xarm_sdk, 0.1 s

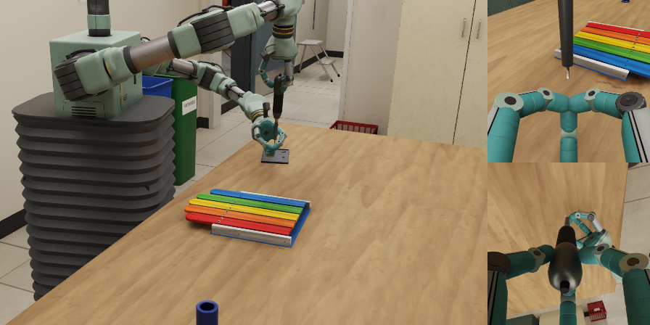R 539 62 1083, -4 21 -98, -55 81 19, 28, tips 0 -25 144, 18 10 143, -19 10 143. L 529 110 863, 34 -87 -35, -78 -47 42, 0, tips 0 7 133, 6 -3 133, -7 -4 133. Base. Camera 621 -1565 1421, -10 94 -34, 99 12 2
right.set_servo_cartesian([538.7, 62.1, 1083.0, 168.8, 4.8, -147.0])
right.set_gripper_position(169)
right.move_thumb(0.0, -25.5, 144.2)
right.move_index(17.7, 9.5, 143.1)
right.move_middle(-18.6, 9.5, 143.2)
left.set_servo_cartesian([529.1, 110.4, 862.9, 129.5, -56.8, -13.5])
left.set_gripper_position(0)
left.move_thumb(0.0, 7.3, 132.9)
left.move_index(6.1, -3.2, 133.4)
left.move_middle(-7.1, -4.1, 133.2)
base.move(0.0, 0.0, 0.0)

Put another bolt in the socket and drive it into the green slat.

right.set_servo_cartesian([538.6, 61.9, 1084.0, 168.7, 4.8, -147.0])
right.set_gripper_position(79)
right.move_thumb(-1.0, -8.7, 137.3)
right.move_index(5.4, 2.0, 136.2)
right.move_middle(-2.0, -2.1, 133.1)
left.set_servo_cartesian([529.0, 110.6, 863.0, 129.5, -56.8, -13.5])
left.move_thumb(0.0, 5.3, 132.2)
left.move_index(3.4, -1.9, 131.5)
left.move_middle(-4.1, -2.2, 131.3)
base.move(0.1, -0.2, 0.0)
